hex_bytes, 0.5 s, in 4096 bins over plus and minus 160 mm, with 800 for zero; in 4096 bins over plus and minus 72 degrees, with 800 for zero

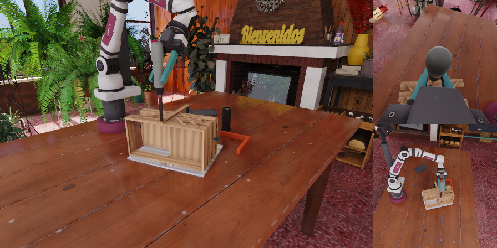R -80 105 636, -33 77 -55, -86 0 52, 29. Camera 395, 0 36 93, 100 1 0

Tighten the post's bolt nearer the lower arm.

800800800800800800FF2
